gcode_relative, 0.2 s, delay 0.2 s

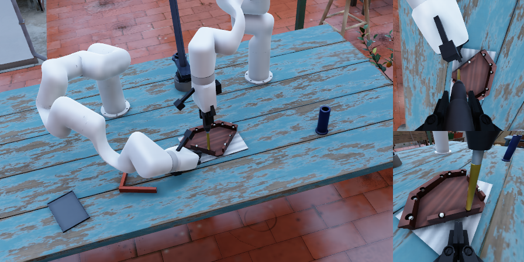R 479 -81 31, -48 71 -52, 83 56 0, 0. L 464 -27 195, 2 0 -100, -98 -17 -2, 33. Camera 1536 -289 1113, -73 15 -67, 27 96 -7

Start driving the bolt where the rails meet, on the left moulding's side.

T2 G91 G1 X-0.7 Y-0.4 Z-0.7 A0.0 B0.0 C0.0 S0.0
